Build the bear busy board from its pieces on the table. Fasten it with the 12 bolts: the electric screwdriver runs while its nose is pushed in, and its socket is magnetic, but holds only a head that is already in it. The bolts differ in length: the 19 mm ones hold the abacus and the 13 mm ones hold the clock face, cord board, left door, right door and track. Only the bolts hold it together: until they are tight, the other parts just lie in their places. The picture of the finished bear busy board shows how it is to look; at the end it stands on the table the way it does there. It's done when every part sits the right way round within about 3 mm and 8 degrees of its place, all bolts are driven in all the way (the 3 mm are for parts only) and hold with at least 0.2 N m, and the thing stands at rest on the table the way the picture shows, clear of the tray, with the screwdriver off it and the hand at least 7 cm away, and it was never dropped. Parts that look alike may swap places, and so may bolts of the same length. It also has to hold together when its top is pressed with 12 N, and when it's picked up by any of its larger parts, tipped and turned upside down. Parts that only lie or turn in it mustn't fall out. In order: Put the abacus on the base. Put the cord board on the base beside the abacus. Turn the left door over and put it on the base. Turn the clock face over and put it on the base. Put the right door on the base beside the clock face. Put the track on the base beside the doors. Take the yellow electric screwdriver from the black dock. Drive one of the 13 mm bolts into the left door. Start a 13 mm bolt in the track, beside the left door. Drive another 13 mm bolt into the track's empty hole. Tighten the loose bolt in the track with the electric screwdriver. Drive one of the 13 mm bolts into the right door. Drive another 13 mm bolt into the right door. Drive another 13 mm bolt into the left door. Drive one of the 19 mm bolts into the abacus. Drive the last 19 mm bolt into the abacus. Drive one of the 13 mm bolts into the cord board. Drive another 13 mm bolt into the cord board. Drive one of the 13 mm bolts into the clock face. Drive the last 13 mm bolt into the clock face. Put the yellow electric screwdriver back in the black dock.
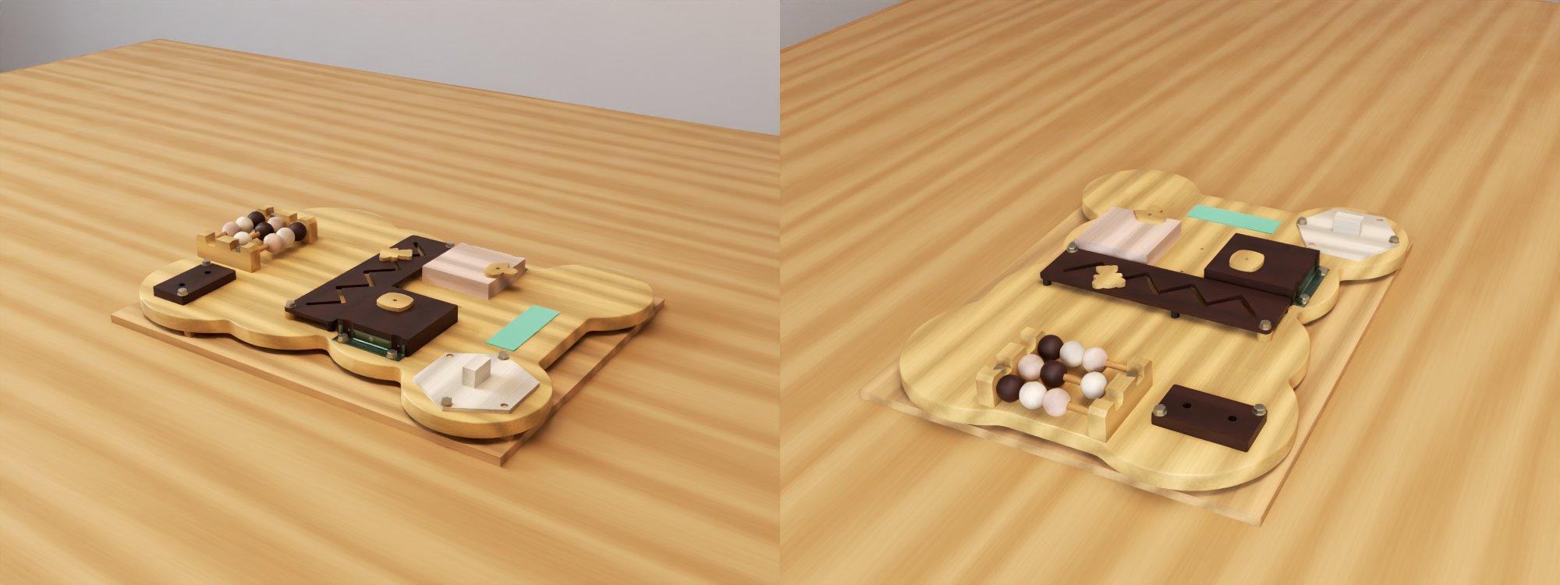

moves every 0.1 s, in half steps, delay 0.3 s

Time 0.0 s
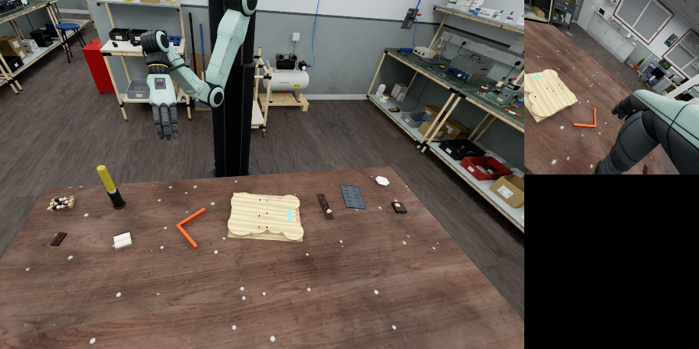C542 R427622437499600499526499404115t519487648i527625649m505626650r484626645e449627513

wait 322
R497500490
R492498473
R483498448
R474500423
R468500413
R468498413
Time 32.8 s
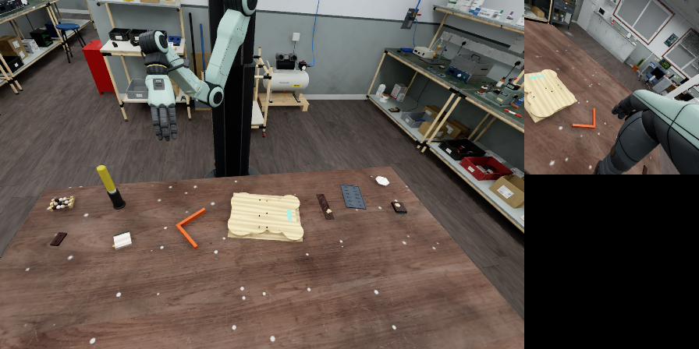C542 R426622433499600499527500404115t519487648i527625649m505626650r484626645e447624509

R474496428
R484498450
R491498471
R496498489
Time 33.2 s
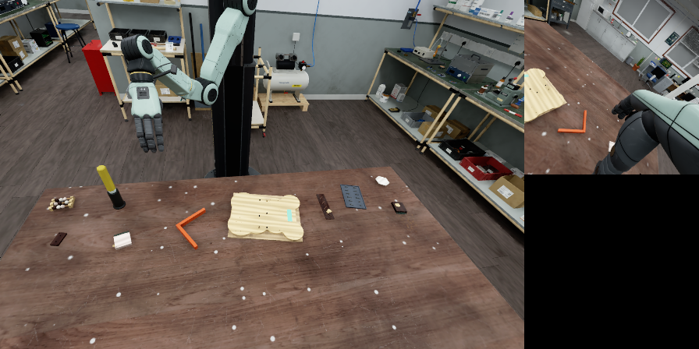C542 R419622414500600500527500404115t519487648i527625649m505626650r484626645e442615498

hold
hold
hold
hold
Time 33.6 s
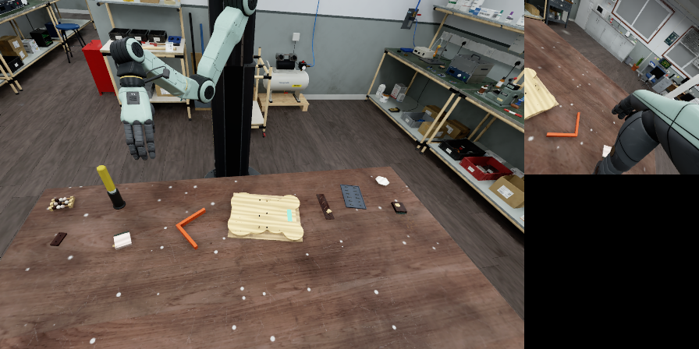C542 R417622409499600500527500404115t519487648i527625649m505626650r484626645e442613496

hold
R502494499
R502482499e500482500
R500466500e501464502
R500454500e501452502
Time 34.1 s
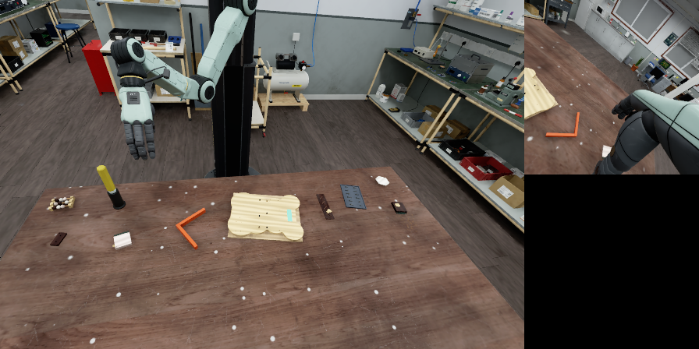C542 R417622409499600499527499404115t519487648i527625649m505626650r484626645e442614496

R501448502e501446502
R500442500e501440502
R500440500e502436504
R500444500e504436507
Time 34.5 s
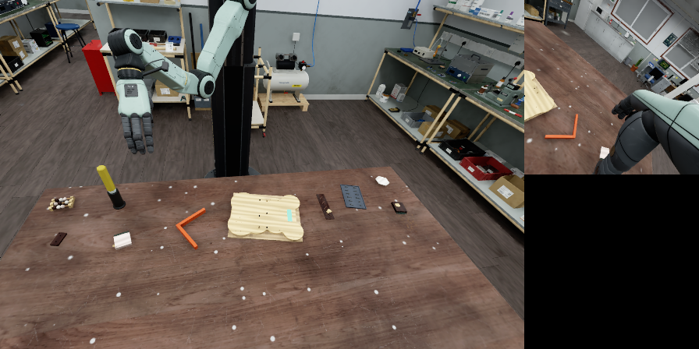C542 R417613409499600499526499404115t519487648i527625649m505626650r484626645e442604496

R500454500e505440509
R500466500e506450511
R500482500e506466511
hold
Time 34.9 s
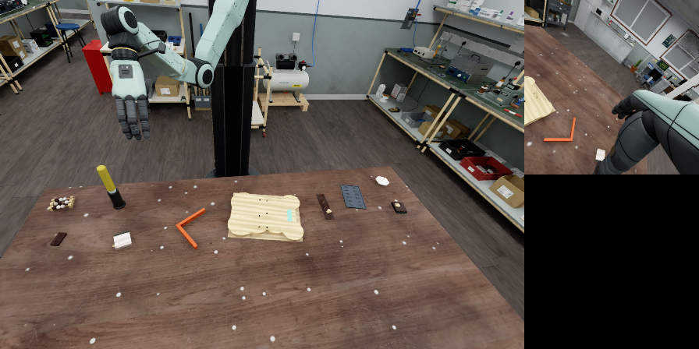C542 R417600409499600499527499404115t519487648i527625649m505626650r484626645e441593495

hold
hold
hold
hold
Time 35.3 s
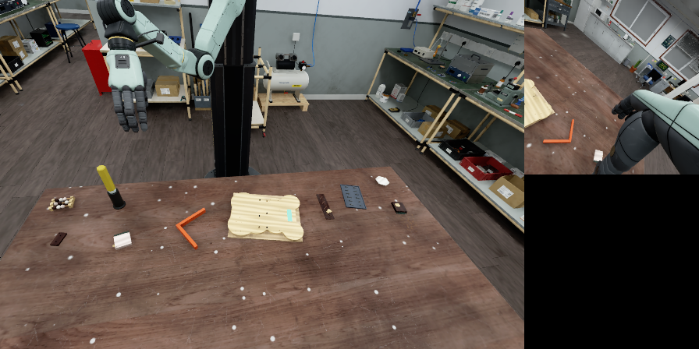C542 R417597409499600499527500404115t519487648i527625649m505626650r484626645e442589496

hold
hold
R498500501 B501500497
R493500504500502500500 B502500492
R482500505500504500500 B503500486
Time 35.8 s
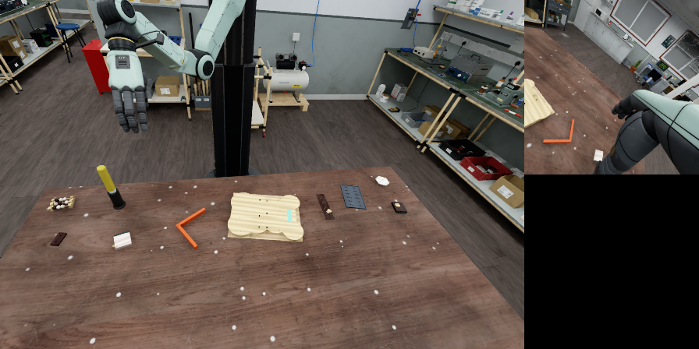C542 R417597409499600499527499404115t519487648i527625649m505626650r484626645e442589496

R475500509500504500500 B504500480
R472498511500504500500 B505500475
R472500511500504500500 B506500470
R475500512500504500500 B508500465
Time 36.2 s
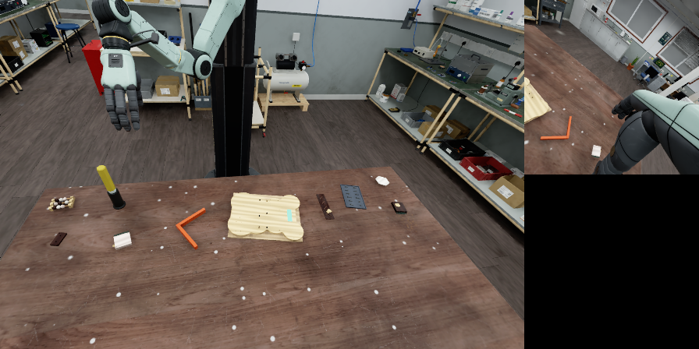C542 R408597411499600499521499402115t519487648i527625649m505626650r484626645e438589497

R475500513500506500500 B509500460
R477500513 B510500456
R479500512500504500500 B511500452
R480498513500504500500 B511499447
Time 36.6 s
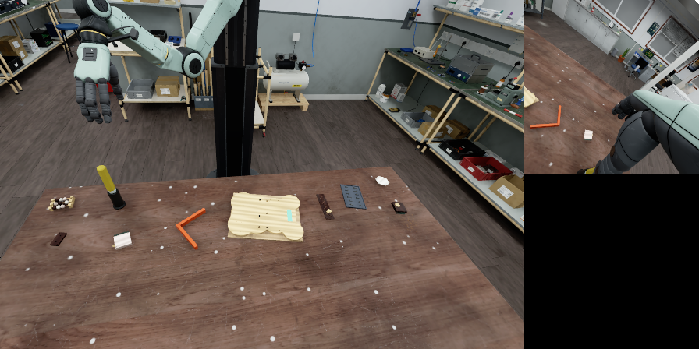C542 R386597419499600499506499400115t519487648i527625649m505626650r484626645e428589500

R481500515500504500500 B512499443
R484500513500504500500 B513499442
R490500510 B514499439
R491500509500502500500 B514499437
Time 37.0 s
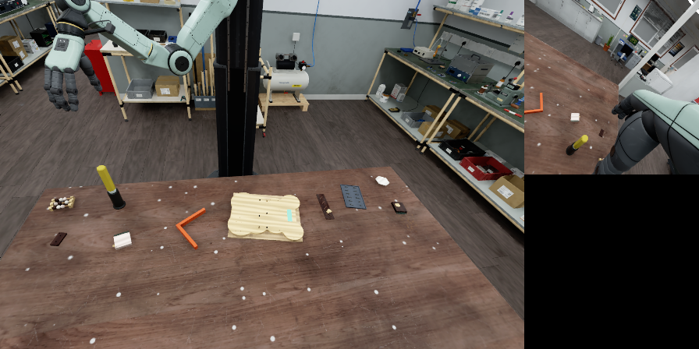C542 R359597434499600500487499401115t519487648i527625649m505626650r484626645e416588505

R490500510500502500500 B514499435
R491498509500502500500 B514499433
R494498510500502500500 B515499432
R497500506 B515499432
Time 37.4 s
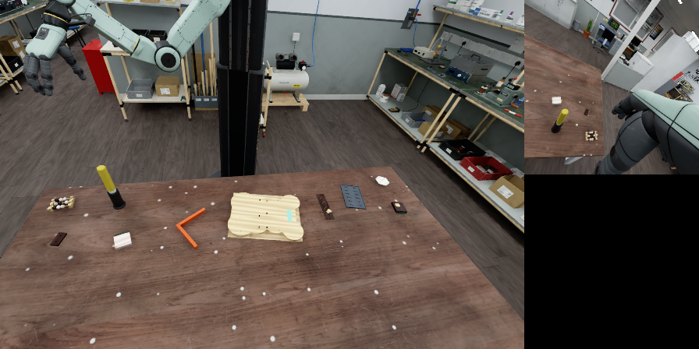C542 R333597456499600500466500406115t519487648i527625649m505626650r484626645e404588513

R499500503 B515499432
B515499432
B515499433
R501500497 B514499435
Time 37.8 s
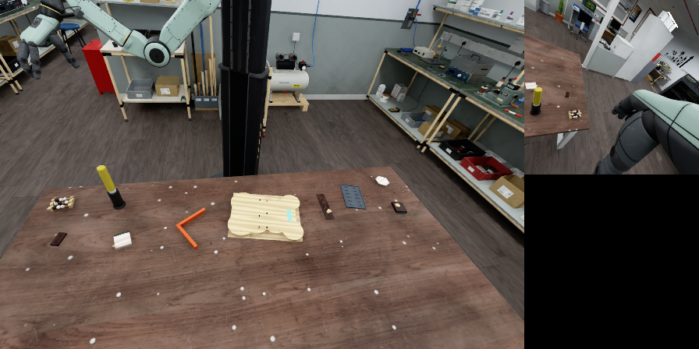C542 R311597483499600500446500416115t519487648i527625649m505626650r484626645e393588523

R501500493 B514499437
R504500491 B513499439
R505500488500498500500 B513499442
R504500486 B512499446
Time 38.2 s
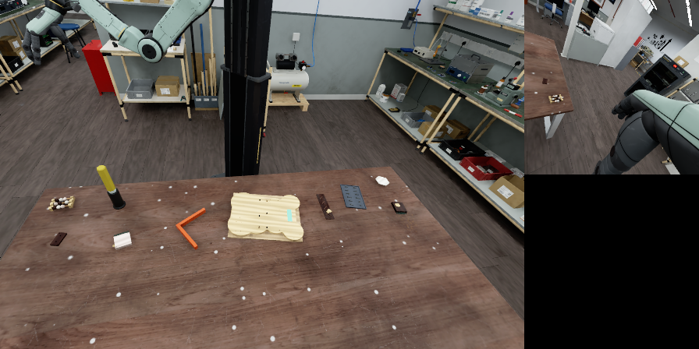C542 R297597511499600500430500428115t519487648i527625649m505626650r484626645e385588534

R500498484500496500500 B511499449
R502500483 B510499453
R502500483501498502500 B510499457
R502500478501496502500 B509499461
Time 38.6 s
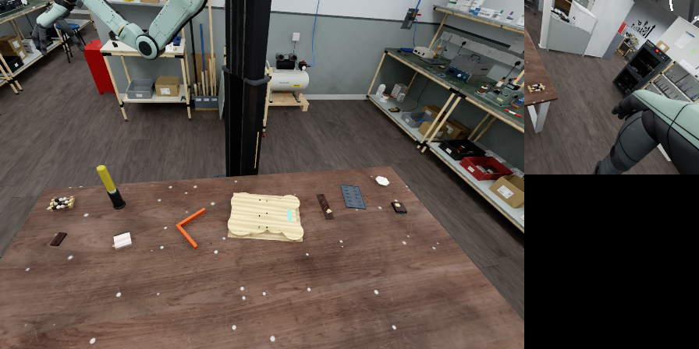C542 R290597534499600500420500440115t519487648i527625649m505626650r484626645e381588543

R500498475500496500500 B507499466
R499498473500496500500 B506499471
R500498475500496500500 B505499476
R499500473500496500500 B504500482
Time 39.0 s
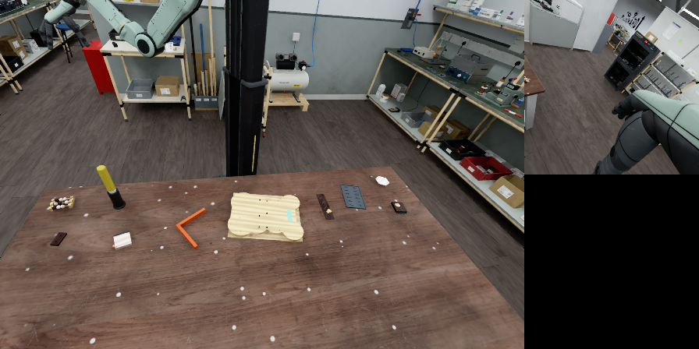C542 R287597549499600501415499448115t519487648i527625649m505626650r484626645e378588549

R500500470500494500500 B503500488
R500500470500494500500 B502500493
R500500470500496500500 B501500498
R499500469500496500500 B505500506
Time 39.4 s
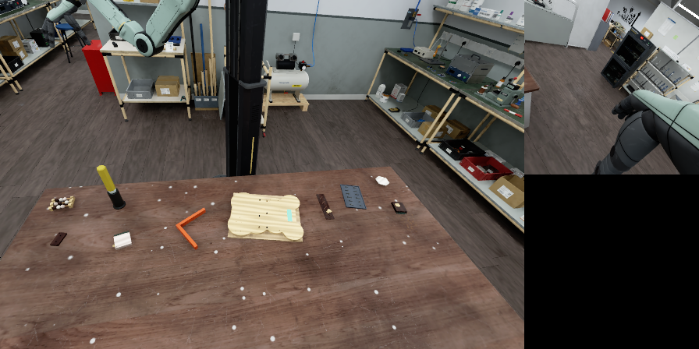C542 R285597552499600501414499450115t519487648i527625649m505626650r484626645e376589550

R498500462500494500500 B512500516
R496500452500492500500 B519500527
R494504444500492500500 B526500536
R496504443500492500500 B532501545
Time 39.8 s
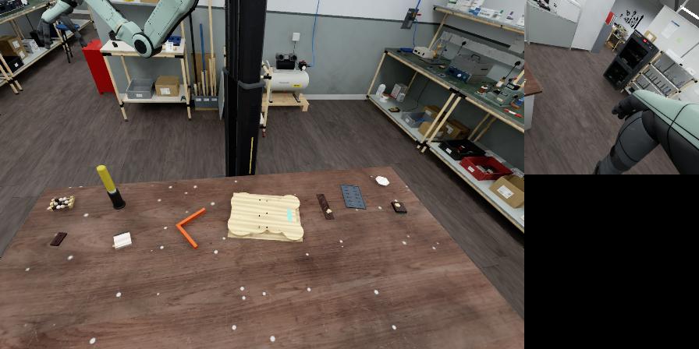C542 R283597542499600500416499445115t519487648i527625649m505626650r484626645e373589544

R501500447502492499500 B537502552
R506498458502492499500 B541502556
R508498468500494500500 B544502560
R506500474500496500500 B547503564
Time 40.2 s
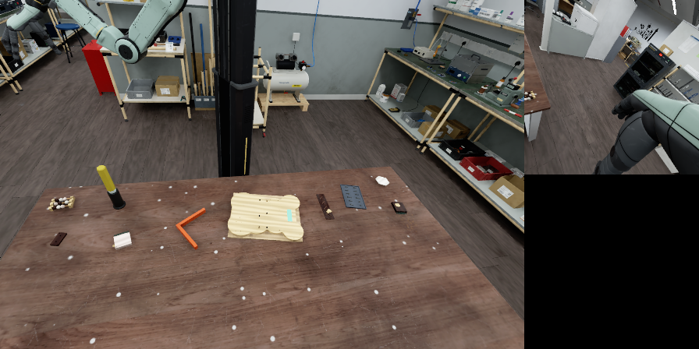C542 R274597500499600500428500431115t519487648i527625649m505626650r484626645e362589521

R505500477500496500500 B549503566
R505500484 B549503565
R503500494 B548503564
B546503562
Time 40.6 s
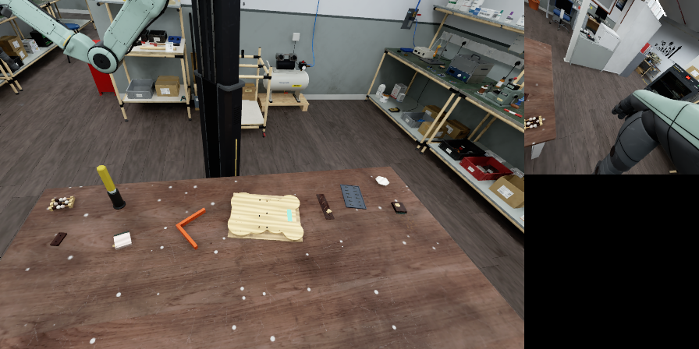C542 R270597448499600500446500416115t519487648i527625649m505626650r484626645e351589488

R500498509 B543503557
R495498516498502501500 B539503551
R488498525498504501500 B535502545
R484498529500506500500 B529502537
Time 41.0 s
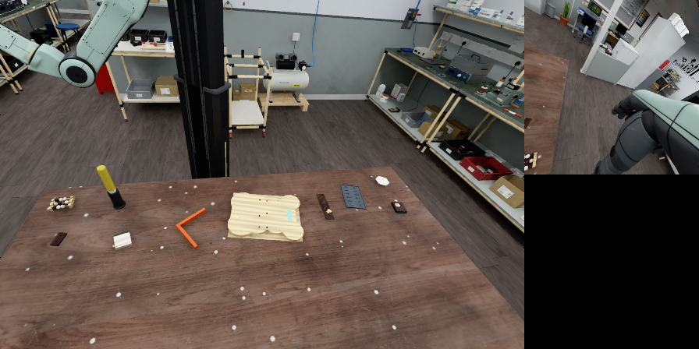C542 R275597401499600500463500407115t519487648i527625649m505626650r484626645e346590456

R481498531500508500500 B523502529
R478498535500508500500 B517501520
R475498541500508500500 B510501510
R471498543498506501500
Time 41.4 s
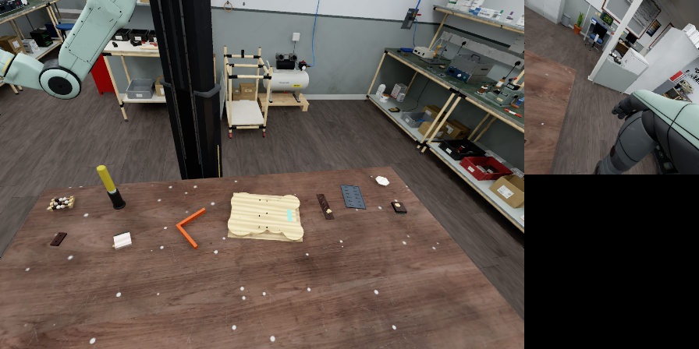C542 R278597376499600500471500404115t519487648i527625649m505626650r484626645e345590437

R476498539498506501500
R485496527
R492498511500502500500
hold
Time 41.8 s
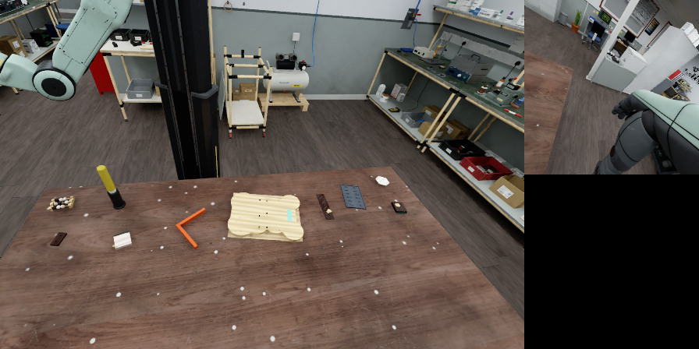C542 R273597380499600500467499406115t519487648i527625649m505626650r484626645e343589438

hold
R500500500
hold
hold
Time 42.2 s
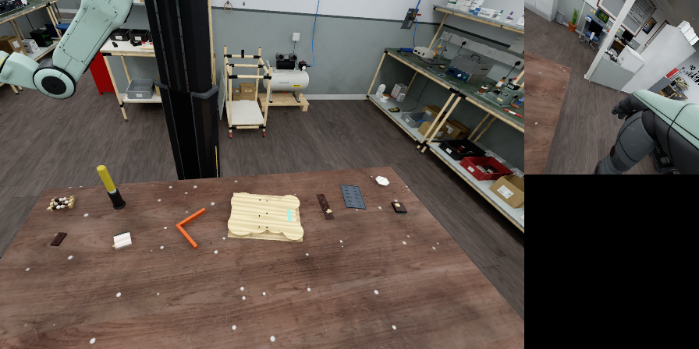C542 R272597381499600500466499406115t519487648i527625649m505626650r484626645e343589438

R500500500
B500500500
hold
hold
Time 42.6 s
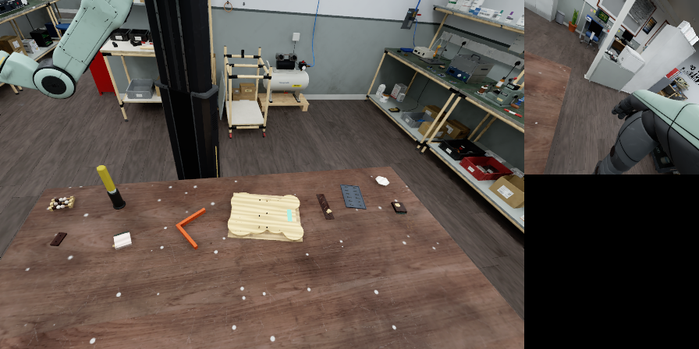C542 R272597381499600500466499406115t519487648i527625649m505626650r484626645e343589438

Ri499500500m500494500r500499500
Ri497500500m500466495r500479501
Ri494500500m501437471r500444487
Ri494500499m502440450r502427452
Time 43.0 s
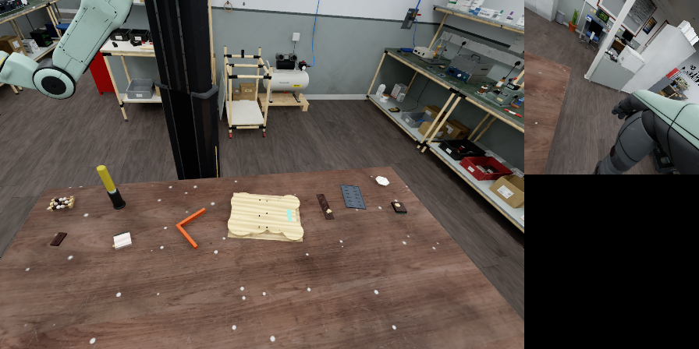C542 R272597381499600500466499406115t519487648i527625649m505624650r484626645e343589438

Rm503466449r503450440
Rm502489469r502481455
hold
Rm500499497r501499493
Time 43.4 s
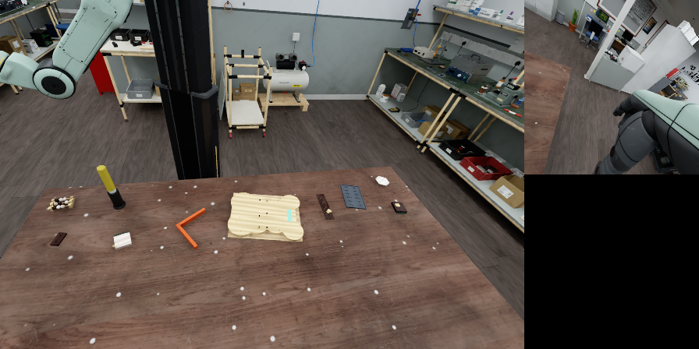C542 R272597381498600500466499406082t519487647i521621650m507555602r486550602e343589438

Rr500500495
hold
Rt500501500i499501500
R505510504500504500500t500504501i499497500
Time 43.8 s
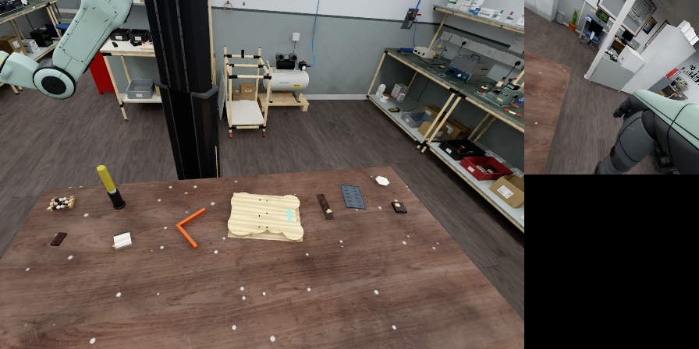C542 R272597381499600500466499406080t520487647i520620650m508552590r487548581e343589438

R512528509500508500500t500507501i500494500
R521548518500512500500t500508501i500496500
R528566526500518500500i500496500
R535578531500522500500t500505500i500496500
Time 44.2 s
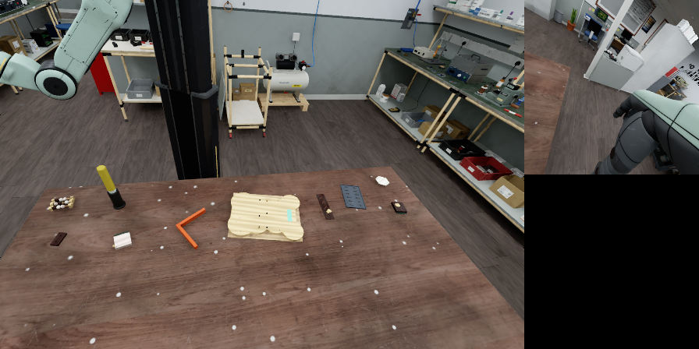C542 R273600382499600500463499407074t520491648i520616650m508552590r486548580e345591439

R541586532500524500500t500504500
R539592533501524502500t500504500
R534592534501524502500i500497500m500500499
R534592534500524500500t500507501i500492501m500500497r500501497
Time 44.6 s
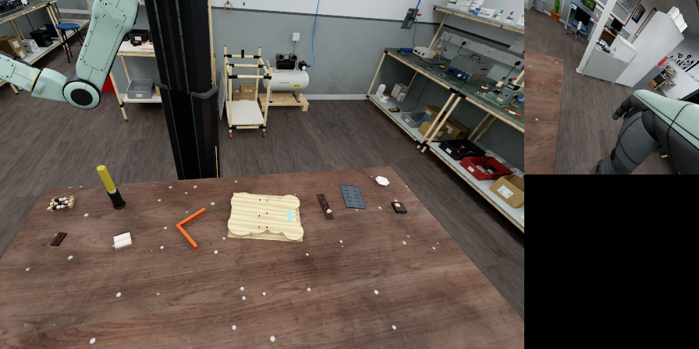C542 R281617389499600500449499414063t520499649i520611650m508552590r486548580e360603446

R534592534500524500500t499500500i500501500m500500499r500500499
R534590534500524500500t500499500m500500501r500500501
R535590535500526500500
R536590533501526502500
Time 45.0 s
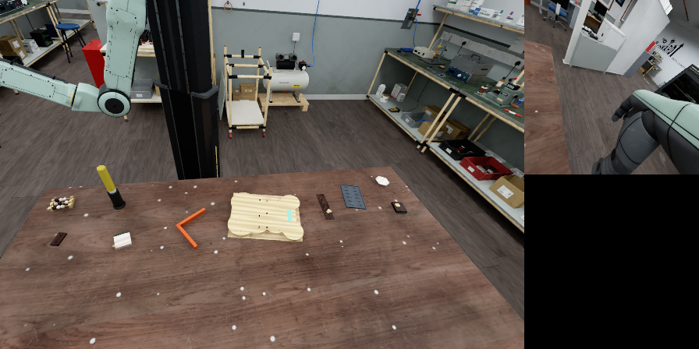C542 R288637396499600500434499425056t520504649i520606651m508552588r486549578e379612453

R535590531501524502500
R535590531501524502500
R536590533500524500500
R533590532500524500500
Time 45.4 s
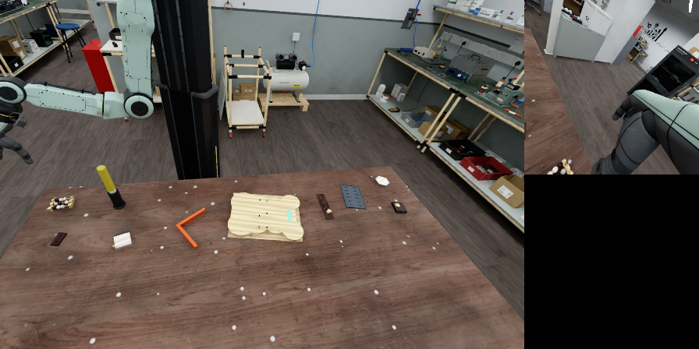C542 R296657404498600500420499439061t520501649i520611650m508552590r486548580e395615460

R531592531501524502500
R533586530501524502500
R532578528500522500500
R526562522500516500500
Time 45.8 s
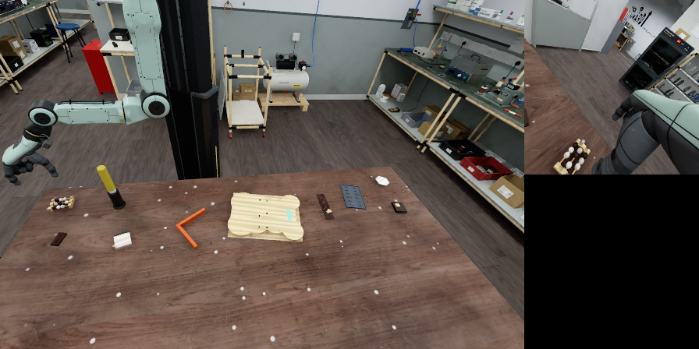C542 R304678411499600501411499455061t520501649i520611650m508552590r486548580e407616465

R519542517501510502500
R510522510501506502500
hold
hold
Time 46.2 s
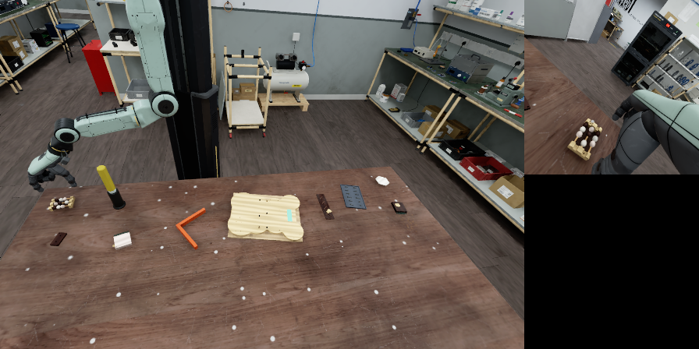C542 R309691416498600501406499467061t520501649i520611650m508552590r486548580e412616468

R500500500
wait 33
R499504494
R498510483
R499516473
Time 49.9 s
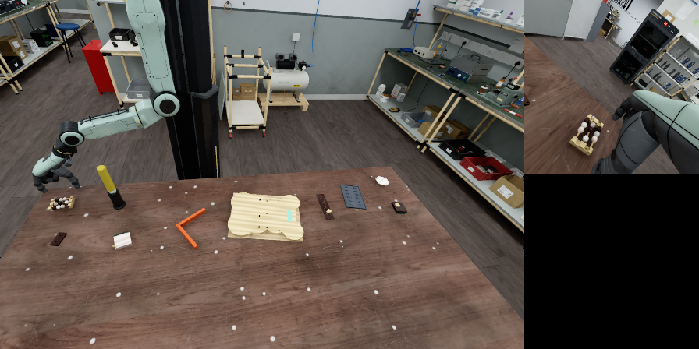C542 R310693417498600501405499468061t520501649i520611650m508552590r486548580e412616468

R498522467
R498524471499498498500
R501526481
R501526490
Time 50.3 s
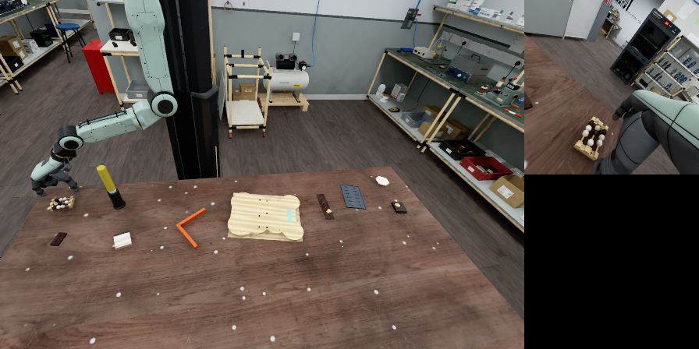C542 R310696411498600501405499468061t520501649i520611650m508552590r486548580e409616466

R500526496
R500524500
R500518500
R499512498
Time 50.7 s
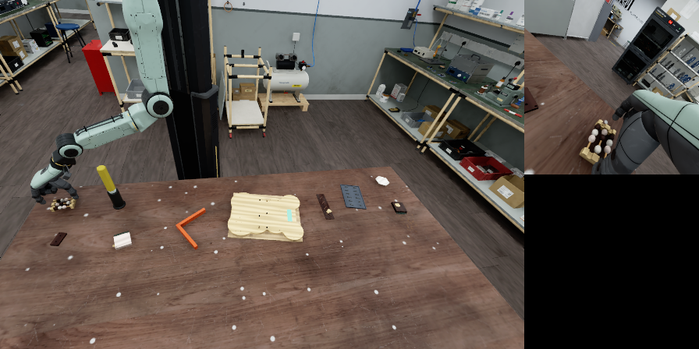C542 R310702408499600501405500467061t520501649i520611650m508552590r486548580e406616464

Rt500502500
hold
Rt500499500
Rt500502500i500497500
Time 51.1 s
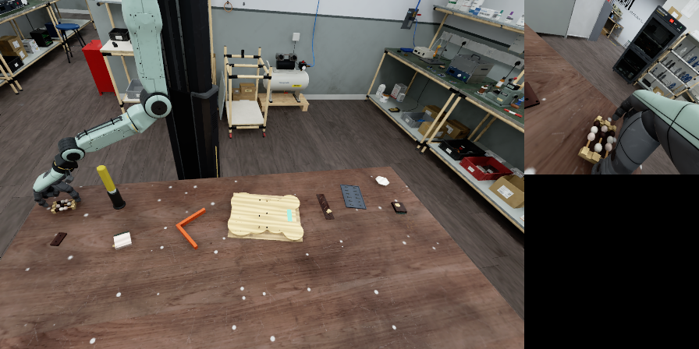C542 R310705408499600501405499467062t519501649i520611650m508552590r486548580e405616464

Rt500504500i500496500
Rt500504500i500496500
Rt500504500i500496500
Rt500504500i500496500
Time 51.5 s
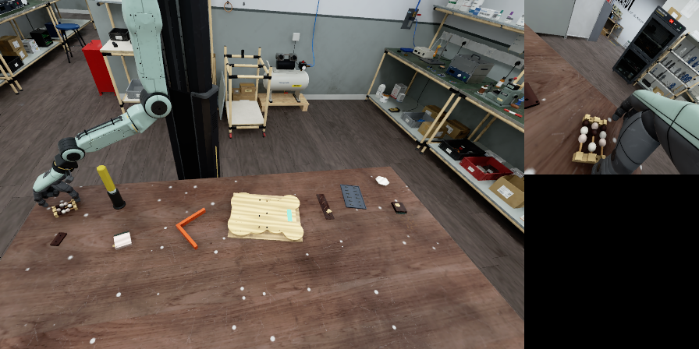C542 R310705408499600501405499467058t520503649i520608650m508552590r486548580e405616464

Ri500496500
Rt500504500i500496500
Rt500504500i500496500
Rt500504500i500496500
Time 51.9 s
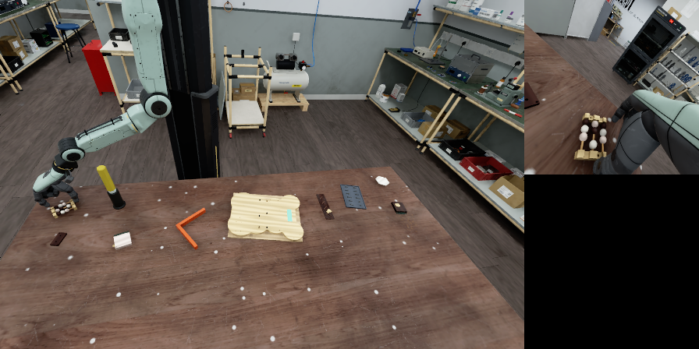C542 R310705408499600501406499467052t520507649i520604650m508552590r486548580e405616464

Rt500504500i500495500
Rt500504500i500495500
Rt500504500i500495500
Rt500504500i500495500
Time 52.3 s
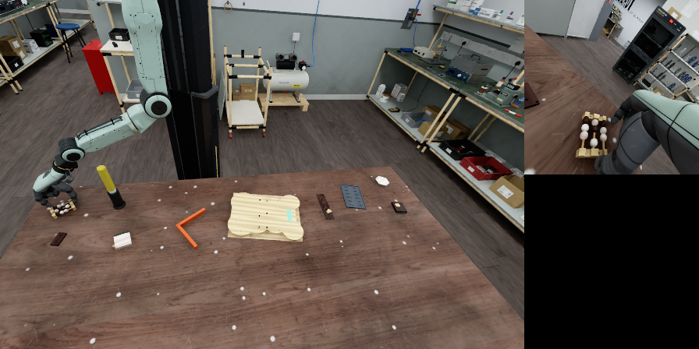C542 R310705408499600501406499467045t519511649i520598650m508552590r486548580e405616464

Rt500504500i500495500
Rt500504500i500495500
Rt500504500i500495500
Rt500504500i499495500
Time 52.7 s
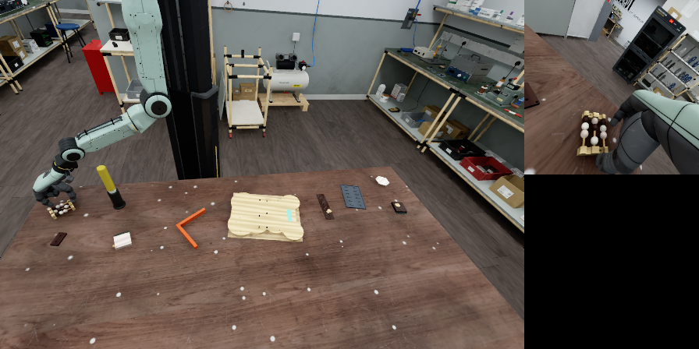C542 R310705408499600501406499467037t519516649i520592650m508552590r486548580e405616464

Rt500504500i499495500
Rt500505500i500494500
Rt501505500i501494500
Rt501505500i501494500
